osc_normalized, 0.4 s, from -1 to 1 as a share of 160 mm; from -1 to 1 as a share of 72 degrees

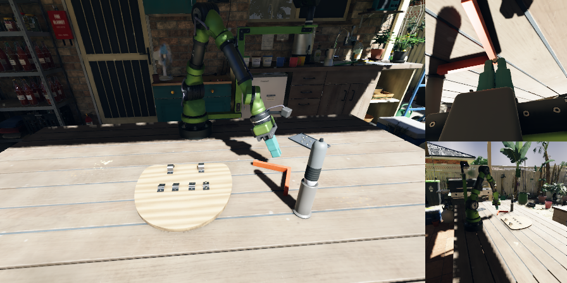R 335 286 64, 24 41 -88, -86 51 0, 6. Camera 906 29 422, -88 5 -47, 7 100 -2

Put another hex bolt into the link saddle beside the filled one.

[0.257, -0.493, 0.000, -0.008, 0.001, -0.151, 0.87]
